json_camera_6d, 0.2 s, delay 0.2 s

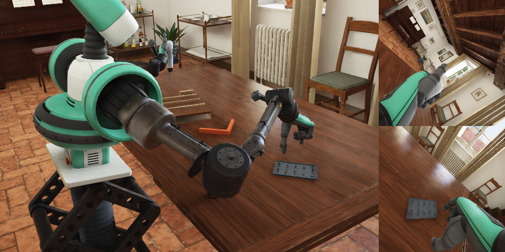R 331 61 1178, 4 91 42, 77 -30 56, 49, tips 15 4 123, 15 92 125, 6 43 75, -10 40 66, -21 39 59. L -47 -387 1738, 84 -42 36, 52 39 -76, 0, tips 66 -96 78, 21 -41 86, 5 -35 77, -11 -33 73, -28 -42 75. Base. Camera 706, -4 -91 -41
{"right": {"position": [0.331, 0.061, 1.178], "rotation": [-0.632, -0.301, 0.714, 0.774, -0.298, 0.559], "gripper": 0.049, "thumb": [0.015, 0.004, 0.123], "index": [0.015, 0.092, 0.125], "middle": [0.006, 0.043, 0.075], "ring": [-0.010, 0.040, 0.066], "little": [-0.021, 0.039, 0.059]}, "left": {"position": [-0.047, -0.387, 1.738], "rotation": [-0.182, -0.821, -0.541, 0.519, 0.388, -0.762], "gripper": 0.000, "thumb": [0.066, -0.096, 0.078], "index": [0.021, -0.041, 0.086], "middle": [0.005, -0.035, 0.077], "ring": [-0.011, -0.033, 0.073], "little": [-0.028, -0.042, 0.075]}, "base": [0.000, 0.000, 0.000]}

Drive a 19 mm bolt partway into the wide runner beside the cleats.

{"right": {"position": [0.341, 0.072, 1.198], "rotation": [-0.574, -0.317, 0.755, 0.817, -0.288, 0.500], "gripper": 0.022, "thumb": [0.017, 0.023, 0.106], "index": [0.016, 0.074, 0.107], "middle": [0.007, 0.043, 0.075], "ring": [-0.010, 0.041, 0.066], "little": [-0.022, 0.039, 0.059]}, "left": {"position": [-0.047, -0.388, 1.738], "rotation": [-0.177, -0.823, -0.540, 0.519, 0.388, -0.762], "gripper": 0.000, "thumb": [0.064, -0.095, 0.080], "index": [0.021, -0.041, 0.078], "middle": [0.005, -0.037, 0.071], "ring": [-0.011, -0.034, 0.068], "little": [-0.028, -0.043, 0.074]}, "base": [0.000, 0.000, 0.000]}
